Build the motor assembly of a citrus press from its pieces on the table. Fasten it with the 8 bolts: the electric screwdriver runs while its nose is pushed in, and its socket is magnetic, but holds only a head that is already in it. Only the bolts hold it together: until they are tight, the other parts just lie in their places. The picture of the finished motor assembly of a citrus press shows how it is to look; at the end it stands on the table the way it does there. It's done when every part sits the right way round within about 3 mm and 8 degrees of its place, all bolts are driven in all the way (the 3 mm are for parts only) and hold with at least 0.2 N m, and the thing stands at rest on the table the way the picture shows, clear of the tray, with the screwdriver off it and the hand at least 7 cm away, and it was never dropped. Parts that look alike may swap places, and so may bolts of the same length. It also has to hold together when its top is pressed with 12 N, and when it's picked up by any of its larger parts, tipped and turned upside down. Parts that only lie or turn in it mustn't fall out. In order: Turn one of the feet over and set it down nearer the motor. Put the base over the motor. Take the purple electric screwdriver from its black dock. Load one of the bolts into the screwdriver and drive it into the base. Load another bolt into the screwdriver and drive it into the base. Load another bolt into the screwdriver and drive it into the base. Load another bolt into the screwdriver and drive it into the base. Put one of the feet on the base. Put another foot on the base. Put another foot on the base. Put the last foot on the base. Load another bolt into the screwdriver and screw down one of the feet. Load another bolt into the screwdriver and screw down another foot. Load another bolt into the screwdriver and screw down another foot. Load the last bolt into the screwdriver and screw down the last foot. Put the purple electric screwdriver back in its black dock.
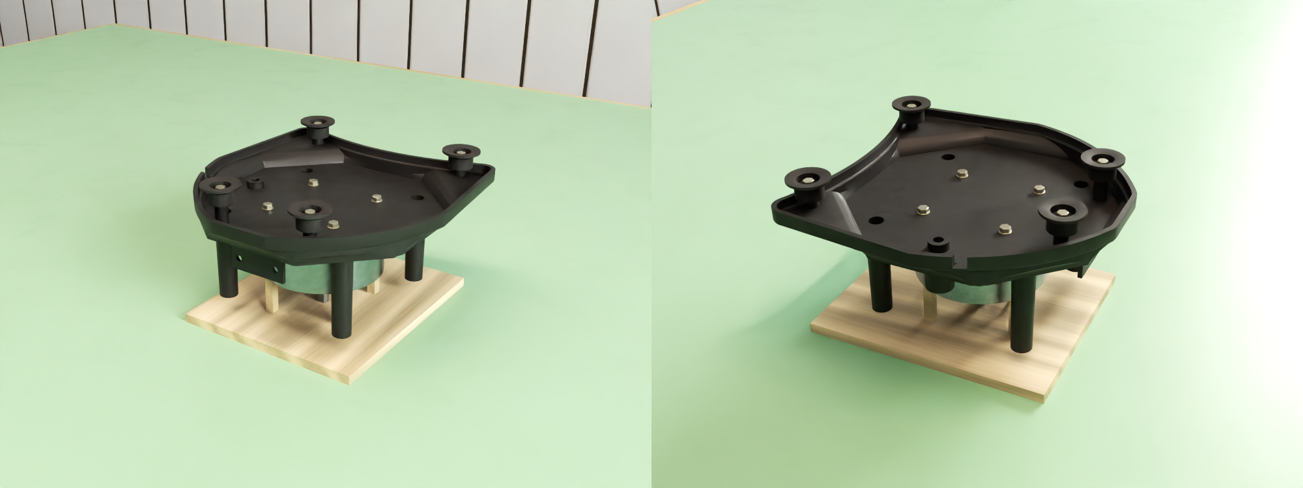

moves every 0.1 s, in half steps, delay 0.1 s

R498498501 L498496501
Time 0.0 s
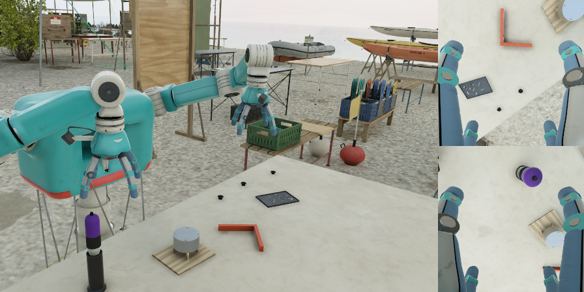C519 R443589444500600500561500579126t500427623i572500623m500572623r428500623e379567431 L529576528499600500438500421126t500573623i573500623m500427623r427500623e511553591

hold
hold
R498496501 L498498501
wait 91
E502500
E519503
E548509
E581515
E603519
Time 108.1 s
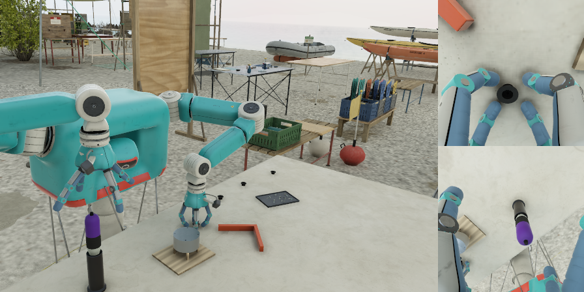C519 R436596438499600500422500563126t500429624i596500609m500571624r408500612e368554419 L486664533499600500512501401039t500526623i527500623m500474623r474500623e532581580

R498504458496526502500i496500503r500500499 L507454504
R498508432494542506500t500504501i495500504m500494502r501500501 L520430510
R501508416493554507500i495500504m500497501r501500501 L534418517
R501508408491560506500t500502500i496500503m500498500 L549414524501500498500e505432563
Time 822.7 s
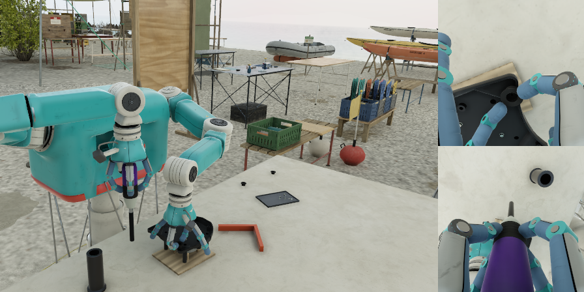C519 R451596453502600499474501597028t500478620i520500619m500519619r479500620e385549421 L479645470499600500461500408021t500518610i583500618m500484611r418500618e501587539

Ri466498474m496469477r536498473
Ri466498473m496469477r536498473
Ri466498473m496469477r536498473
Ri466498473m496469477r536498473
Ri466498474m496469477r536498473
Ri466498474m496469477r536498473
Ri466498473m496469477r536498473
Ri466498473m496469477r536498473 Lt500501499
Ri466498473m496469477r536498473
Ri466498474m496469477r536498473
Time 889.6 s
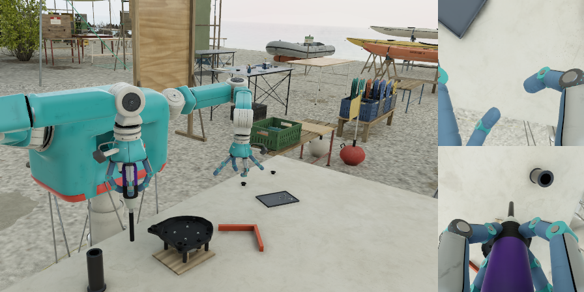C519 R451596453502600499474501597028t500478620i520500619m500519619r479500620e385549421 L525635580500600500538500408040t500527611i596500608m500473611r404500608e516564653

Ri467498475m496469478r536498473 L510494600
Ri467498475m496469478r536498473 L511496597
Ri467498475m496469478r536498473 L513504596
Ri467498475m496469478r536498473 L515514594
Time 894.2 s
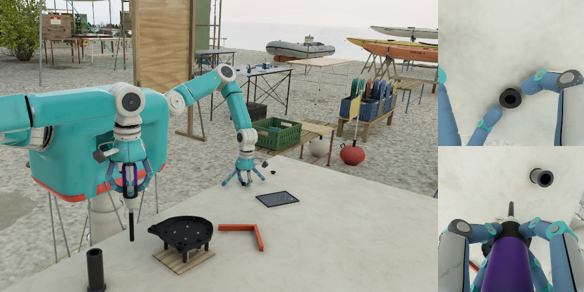C519 R451596453502600499474501597028t500478620i520500619m500519619r479500620e385549421 L534666622500600500538500408034t500524611i596500609m500476611r404500609e505558661

Ri467498475m496469478r536498473 Lm500512500
Ri467498475m496469478r536498473 Lt500499499i499500501m500503498
Ri467498475m496469478r536498473 Lt500501498i496500503m500504496r503500502
Ri467498475m496469478r536498473 Lt500498497i495500504m500506496r505500504
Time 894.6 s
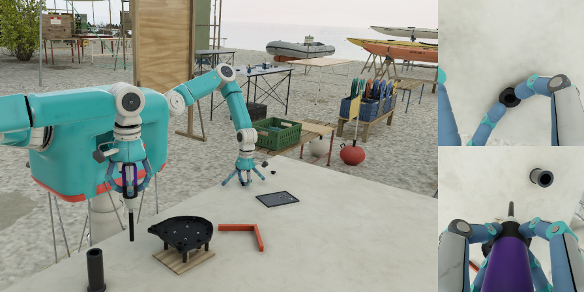C519 R450596453502600499474501597028t500478620i520500619m500519619r479500620e385549421 L534666622500600500538500408020t500516611i596500609m500483612r404500609e505558661

Ri467498475m496469478r536498473 Lt500496498i495500504r505500504
Ri467498475m496469478r536498473 Lt500496499i495500504m500504499r505500504
Ri467498475m496469478r536498473 Li495500504r505500504
Ri467498475m496469478r536498473 Li495500504r505500504
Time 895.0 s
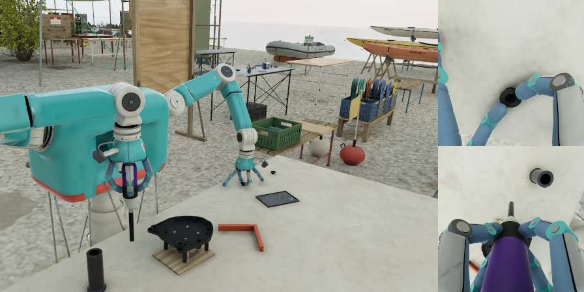C519 R451596453502600499474501597028t500478620i520500619m500519619r479500620e385549421 L534666622500600500538500408018t500516611i589500614m500484611r411500614e505558661

Ri467498475m496469478r536498473
Ri467498475m496469478r536498473 Li499500501r501500501
Ri467498475m496469478r536498473 Li502500499r498500499
Ri467498475m496469478r536498473
Ri467498475m496469478r536498473
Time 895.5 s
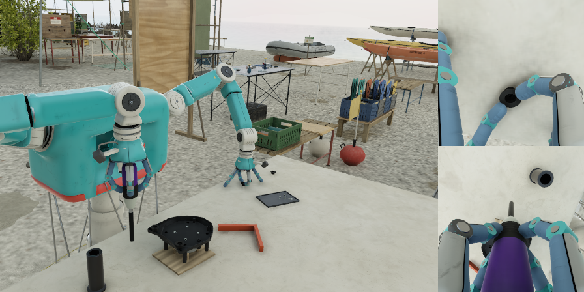C519 R451596453502600499474501597028t500478620i520500619m500519619r479500620e385549421 L534666622500600500538500408018t500516611i587500616m500484611r413500616e505558661

Ri467498475m496469478r536498473
Ri467498475m496469478r536498473
Ri467498475m496469478r536498473
Ri467498475m496469478r536498473
Ri467498475m496469478r536498473
Ri467498475m496469478r536498473
Ri467498475m496469478r536498473
Ri467498475m496469478r536498473
Ri467498475m496469478r536498473
Ri467498475m496469478r536498473
Ri467498475m496469478r536498473
Ri467498475m496469478r536498473
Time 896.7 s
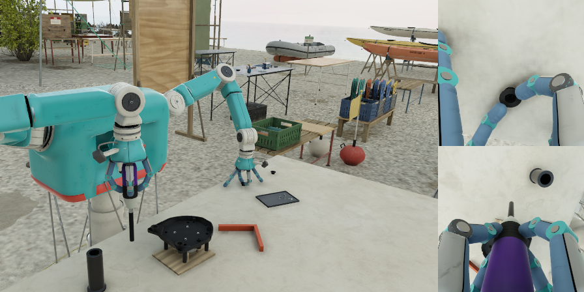C519 R451596453502600499474501597028t500478620i520500619m500519619r479500620e385549421 L534666622500600500538500408018t500516611i587500616m500484611r413500616e505558661

Ri467498475m496469478r536498473
Ri467498475m496469478r536498473
Ri467498475m496469478r536498473
Ri467498475m496469478r536498473
Ri467498475m496469478r536498473
Ri467498475m496469478r536498473
Ri467498475m496469478r536498473
Ri467498475m496469478r536498473
Ri467498475m496469478r536498473
Ri467498475m496469478r536498473
Ri467498475m496469478r536498473
Ri467498475m496469478r536498473
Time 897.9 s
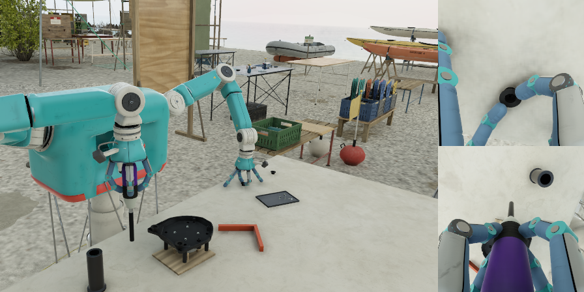C519 R451596453502600499474501597028t500478620i520500619m500519619r479500620e385549421 L534666622500600500538500408018t500516611i587500616m500484611r413500616e505558661

Ri467498475m496469478r536498473
Ri467498475m496469478r536498473
Ri467498475m496469478r536498473
Ri467498475m496469478r536498473 Lm500504499
Ri467498475m496469478r536498473
Ri467498475m496469478r536498473
Ri467498475m496469478r536498473
Ri467498475m496469478r536498473 Lt500496498
Ri467498475m496469478r536498473
Ri467498475m496469478r536498473
Ri467498475m496469478r536498473
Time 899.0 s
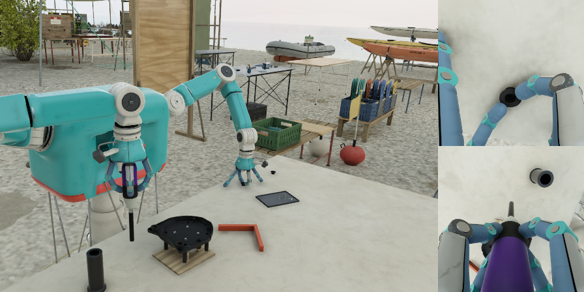C519 R451596453502600499474501597028t500478620i520500619m500519619r479500620e385549421 L534666622500600500538500408018t500516611i587500616m500484611r413500616e505558661

Ri467498475m496469478r536498473
Ri467498475m496469478r536498473
Ri467498475m496469478r536498473
Ri467498475m496469478r536498473
Ri467498475m496469478r536498473
Ri467498475m496469478r536498473
Ri467498475m496469478r536498473
Ri467498475m496469478r536498473
Ri467498475m496469478r536498473
Ri467498475m496469478r536498473
Ri467498475m496469478r536498473
Ri467498475m496469478r536498473
Ri467498475m496469478r536498473
Ri467498475m496469478r536498473
Ri467498475m496469478r536498473
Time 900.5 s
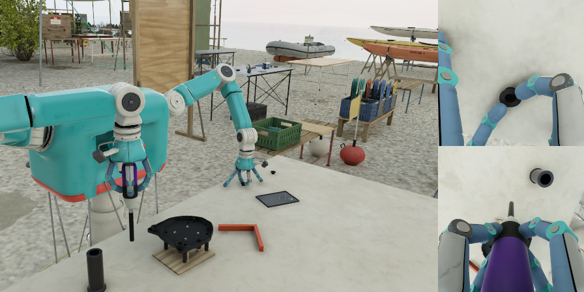C519 R451596453502600499474501597028t500478620i520500619m500519619r479500620e385549421 L534666622500600500538500408018t500516611i587500616m500484611r413500616e505558661

Ri467498475m496469478r536498473
Ri467498475m496469478r536498473
Ri467498475m496469478r536498473
Ri467498475m496469478r536498473
Ri467498475m496469478r536498473 L499488503
Ri467498475m496469478r536498473 L498470501
Ri467498475m496469478r536498473 L497442497
Ri467498475m496469478r536498473 L498416492m500505497
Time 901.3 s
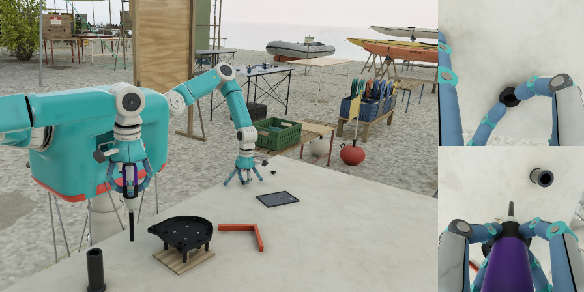C519 R451596453502600499474501597028t500478620i520500619m500519619r479500620e385549421 L534662622500600500538500408018t500515611i587500616m500483612r413500616e503554662

Ri467498475m496469478r536498473 L495404491e456450507
Ri467498475m496469478r536498473 L494402487
Ri467498475m496469478r536498473 L492408469
Ri467498475m496469478r536498473 L493422445
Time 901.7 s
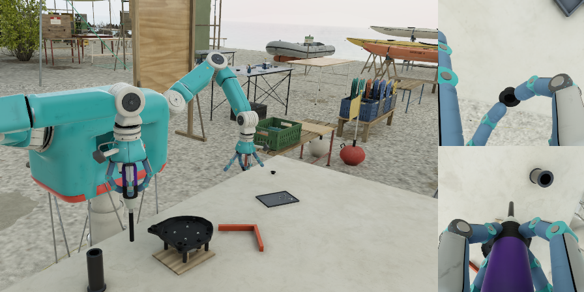C519 R450596453502600499474501597028t500478620i520500619m500519619r479500620e385549421 L533640618500600500538500408018t500515611i587500616m500483612r413500616e494544663

Ri467498475m496469478r536498473 L495454422501502502500t500498498
Ri467498475m496469478r536498473 L496484407
Ri467498475m496469478r536498473 L496498401
Ri467498475m496469478r536498473 L494500399
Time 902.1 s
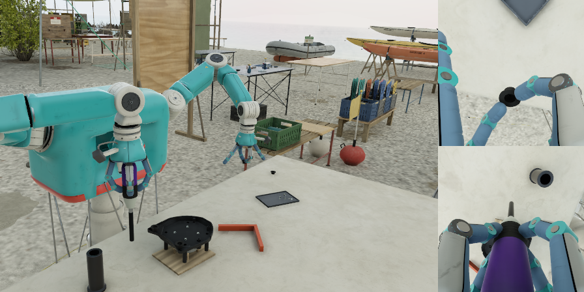C519 R451596453502600499474501597028t500478620i520500619m500519619r479500620e385549421 L532635602499600500537500407018t500515610i587500616m500484612r413500616e504553660

Ri467498475m496469478r536498473 L488498401
Ri467498475m496469478r536498473 L482498401t500498499
Ri467498475m496469478r536498473 L476498403
Ri467498475m496469478r536498473 L468498405m500505497e560556425
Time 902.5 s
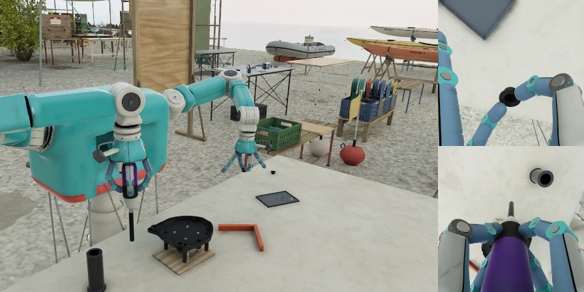C519 R451596453502600499474501597028t500478620i520500619m500519619r479500620e385549421 L529635580499600500537501407018t500515610i587500616m500484612r413500616e520568648

Ri467498475m496469478r536498473e498494501 L463496407
Ri467498475m496469478r536498473 L462496405m500505497
Ri467498475m496469478r536498473 L462496405t500498499m500505497
Ri467498475m496469478r536498473 L460500406
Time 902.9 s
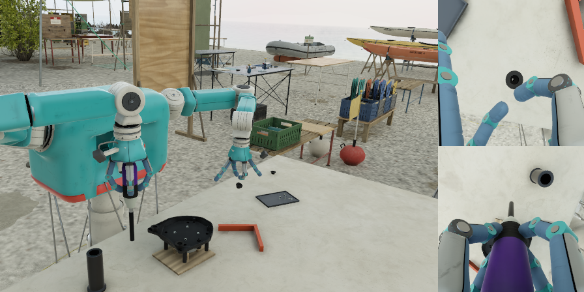C519 R451596453502600499474501597028t500478620i520500619m500519619r479500620e385548421 L521635560499600501537501407012t500513610i587500616m500488610r413500616e531578629

Ri467498475m496469478r536498473 L498498501t500499500
Ri467498475m496469478r536498473 Lt500499500m500501500
Ri467498475m496469478r536498473
Ri467498475m496469478r536498473 Lt500499500m500501500
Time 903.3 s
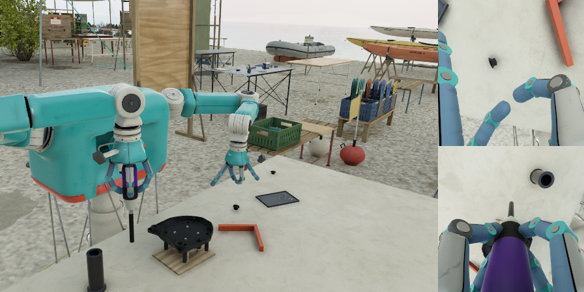C519 R451596454502600499474501597028t500478620i520500619m500519619r479500620e385548421 L520635558499600500537500407009t500512609i587500616m500490609r413500616e530578629

Ri467498475m496469478r536498473 Lt500499500m500501500
Ri467498475m496469478r536498473 L501496502t500499500m500501500
Ri467498475m496469478r536498473 Lt500499500m500501500
Ri467498475m496469478r536498473 Lt500499500m500501500
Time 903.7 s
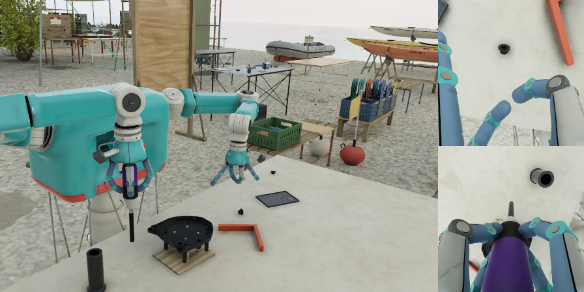C519 R451596453502600499474501597028t500478620i520500619m500519619r479500620e385548421 L520635557499600500537501407007t500511609i587500616m500491609r413500616e530578629

Ri467498475m496469478r536498473 Lt500499500m500501500
Ri467498475m496469478r536498473 Lt500499500m500501500
Ri467498475m496469478r536498473 Lt500499500m500501500
Ri467498475m496469478r536498473 Lt500499500m500501500
Ri467498475m496469478r536498473 Lt500501502i505500496m500498503r495500496
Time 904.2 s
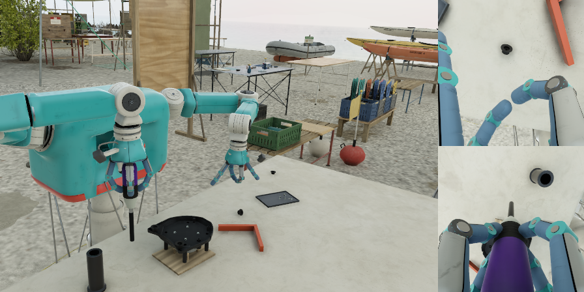C519 R451596453502600499474501597028t500478620i520500619m500519619r479500620e385548421 L520635557499600500537501407004t500510610i588500616m500492609r412500616e530578629

Ri467498475m496469478r536498473
Ri467498475m496469478r536498473
Ri467498475m496469478r536498473
Ri467498475m496469478r536498473 Lm500499500
Ri467498475m496469478r536498473 Li503500497r497500497
Ri467498475m496469478r536498473
Ri467498475m496469478r536498473 Li504500497r496500497
Ri467498475m496469478r536498473
Ri467498475m496469478r536498473
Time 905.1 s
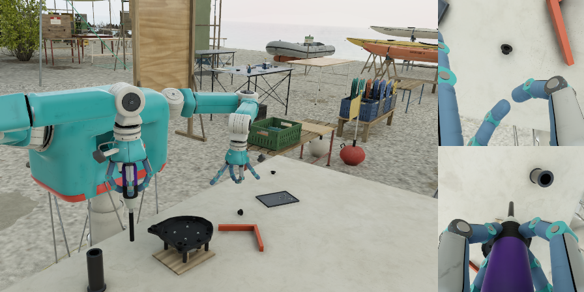C519 R451596453502600499474501597028t500478620i520500619m500519619r479500620e385548421 L520635557499600500537501407008t500511611i591500613m500489611r409500613e530578629

Ri467498475m496469478r536498473 Li503500497r497500497
Ri467498475m496469478r536498473 Li503500497r497500497
Ri467498475m496469478r536498473 Li503500497r497500497
Ri467498475m496469478r536498473 Li502500498r498500498
Ri467498475m496469478r536498473 Li504500496
Ri467498475m496469478r536498473
Ri467498475m496469478r536498473 Lr498500498
Ri467498475m496469478r536498473
Ri467498475m496469478r536498473
Ri467498475m496469478r536498473
Ri467498475m496469478r536498473 Lr496500497
Ri467498475m496469478r536498473
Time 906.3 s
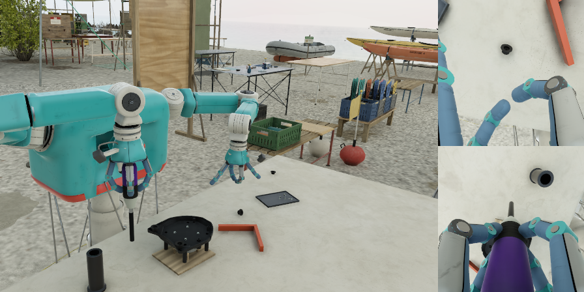C519 R451596453502600499474501597028t500478620i520500619m500519619r479500620e385548421 L520635557499600500537501407008t500511611i592500612m500489611r409500613e530578629

Ri467498475m496469478r536498473
Ri467498475m496469478r536498473 Lr497500497
Ri467498475m496469478r536498473 Lr497500497
Ri467498475m496469478r536498473 Lr497500497
Ri467498475m496469478r536498473
Ri467498475m496469478r536498473
Ri467498475m496469478r536498473
Ri467498475m496469478r536498473
Ri467498475m496469478r536498473
Ri467498475m496469478r536498473
Ri467498475m496469478r536498473
Ri467498475m496469478r536498473
Ri467498475m496469478r536498473
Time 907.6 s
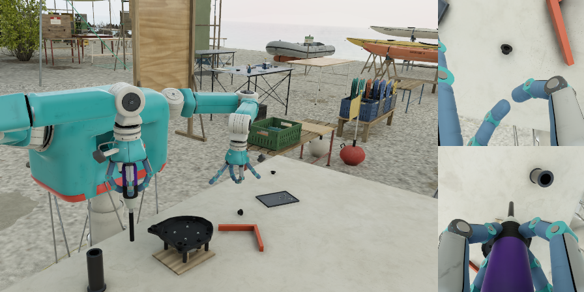C519 R451596453502600499474501597028t500478620i520500619m500519619r479500620e385548421 L520635557499600500537501407008t500511611i592500612m500489611r407500611e530578629

Ri467498475m496469478r536498473
Ri467498475m496469478r536498473
Ri467498475m496469478r536498473
Ri467498475m496469478r536498473
Ri467498475m496469478r536498473
Ri467498475m496469478r536498473
Rt499524485i467498475m496469478r536498473
Ri467498475m496469478r536498473
Ri467498475m496469478r536498473
Ri467498475m496469478r536498473
Ri467498475m496469478r536498473
Ri467498475m496469478r536498473
Ri467498475m496469478r536498473
Ri467498475m496469478r536498473
Ri467498475m496469478r536498473
Ri467498475m496469478r536498473
Ri467498475m496469478r536498473
Ri467498475m496469478r536498473
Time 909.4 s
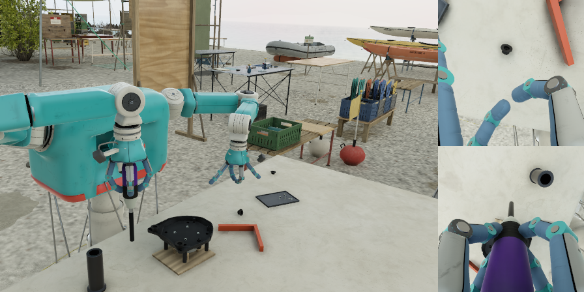C519 R451596453502600499474501597028t500478620i520500619m500519619r479500620e385548421 L520635557499600500537501407008t500511611i592500612m500489611r407500611e530578629

Ri467498475m496469478r536498473
Ri467498475m496469478r536498473
Ri467498475m496469478r536498473
Ri467498475m496469478r536498473
Ri467498475m496469478r536498473
Ri467498475m496469478r536498473
Ri467498475m496469478r536498473
Ri467498475m496469478r536498473
Ri467498475m496469478r536498473
Ri467498475m496469478r536498473
Ri467498475m496469478r536498473
Ri467498475m496469478r536498473
Ri467498475m496469478r536498473
Ri467498475m496469478r536498473
Ri467498475m496469478r536498473
Ri467498475m496469478r536498473
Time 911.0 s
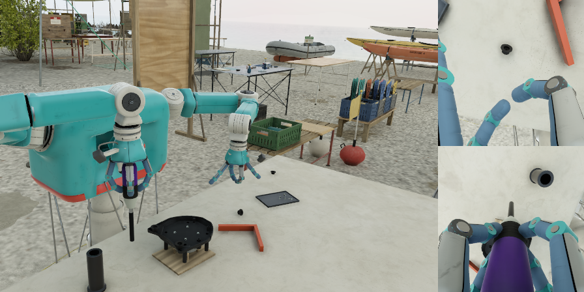C519 R451596453502600499474501597028t500478620i520500619m500519619r479500620e385548421 L520635557499600500537501407008t500511611i592500612m500489611r407500611e530578629

Ri467498475m496469478r536498473
Ri467498475m496469478r536498473
Ri467498475m496469478r536498473
Ri467498475m496469478r536498473
Ri467498475m496469478r536498473
Ri467498475m496469478r536498473
Ri467498475m496469478r536498473
Ri467498475m496469478r536498473
Ri467498475m496469478r536498473
Ri467498475m496469478r536498473
Ri467498475m496469478r536498473
Ri467498475m496469478r536498473
Ri467498475m496469478r536498473
Ri467498475m496469478r536498473
Ri467498475m496469478r536498473
Ri467498475m496469478r536498473
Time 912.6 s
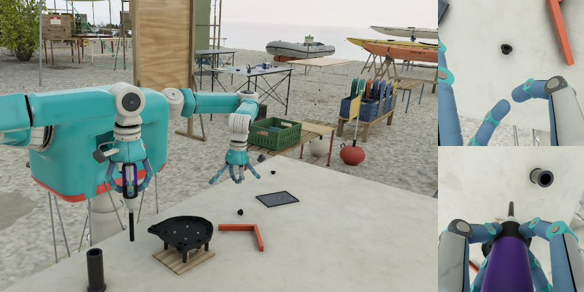C519 R451596453502600499474501597028t500478620i520500619m500519619r479500620e385548421 L520635557499600500537501407008t500511611i592500612m500489611r407500611e530578629

Ri467498475m496469478r536498473
Ri467498475m496469478r536498473
Ri467498475m496469478r536498473
Ri467498475m496469478r536498473
Ri467498475m496469478r536498473
Ri467498475m496469478r536498473
Ri467498475m496469478r536498473
Ri467498475m496469478r536498473
Ri467498475m496469478r536498473
Ri467498475m496469478r536498473
Ri467498475m496469478r536498473
Ri467498475m496469478r536498473
Ri467498475m496469478r536498473
Ri467498475m496469478r536498473
Ri467498475m496469478r536498473
Ri467498475m496469478r536498473
Ri467498475m496469478r536498473
Ri467498475m496469478r536498473
Ri467498475m496469478r536498473
Ri467498475m496469478r536498473
